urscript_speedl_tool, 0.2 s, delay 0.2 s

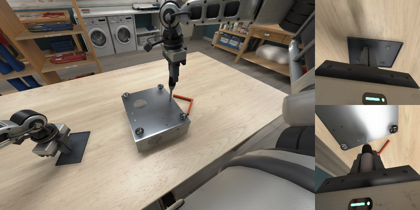R 67 249 416, 12 99 5, -29 -1 96, 31. L -388 485 207, 0 100 0, -1 0 100, 2. Base. Head -27 45. Camera 500, 0 71 71, 100 0 0

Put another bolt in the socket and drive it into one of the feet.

speedl(in_tool([0.000, 0.000, 0.000, 0.00, 0.00, 0.00]), a=5) # right
rq_move(253) # right
speedl(in_tool([-0.001, 0.000, -0.016, 0.00, 0.00, 0.00]), a=5) # left
rq_move(255) # left
set_base([0.000, 0.000, 0.00])
set_head([0.00, 0.00])
